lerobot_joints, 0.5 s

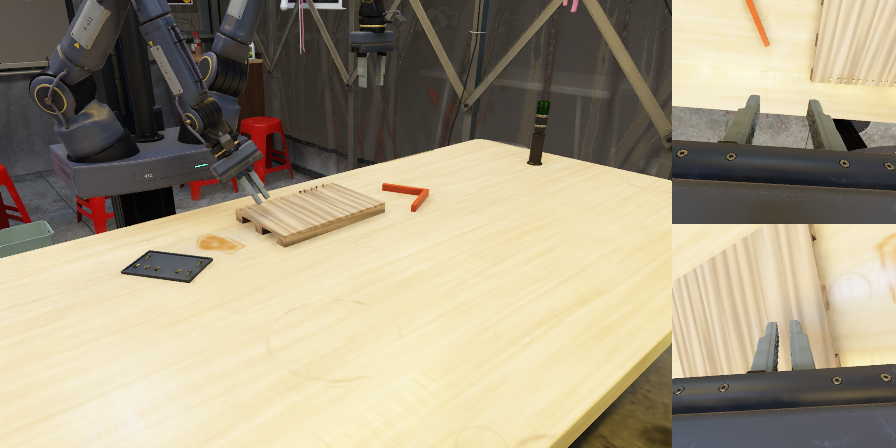R joints -44 56 -10 117 24 -16 24, 416 97 72, 43 35 -83, -10 -89 -44, 11. L joints 4 12 -25 87 -13 73 -25, 399 451 302, 0 0 -100, 1 -100 0, 48. Torso joints 515. Base. Camera 1380 -455 477, -72 58 -40, 63 78 0
{"right_j1.pos": -44.3, "right_j2.pos": 56.4, "right_j3.pos": -9.7, "right_j4.pos": 117.0, "right_j5.pos": 23.5, "right_j6.pos": -16.0, "right_j7.pos": 24.1, "right_grip.pos": 10, "left_j1.pos": 4.2, "left_j2.pos": 11.7, "left_j3.pos": -25.3, "left_j4.pos": 86.6, "left_j5.pos": -12.9, "left_j6.pos": 73.2, "left_j7.pos": -25.5, "left_grip.pos": 43, "t1.pos": 515.4, "forward.pos": 0.0, "left.pos": 0.0, "turn_left.pos": 0.0}

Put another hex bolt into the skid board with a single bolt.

{"right_j1.pos": -12.5, "right_j2.pos": 48.0, "right_j3.pos": 0.7, "right_j4.pos": 113.5, "right_j5.pos": 16.3, "right_j6.pos": 1.5, "right_j7.pos": 27.5, "right_grip.pos": 10, "left_j1.pos": 4.2, "left_j2.pos": 11.7, "left_j3.pos": -25.3, "left_j4.pos": 86.6, "left_j5.pos": -13.0, "left_j6.pos": 73.1, "left_j7.pos": -25.6, "left_grip.pos": 43, "t1.pos": 515.4, "forward.pos": 0.0, "left.pos": 0.0, "turn_left.pos": 0.0}
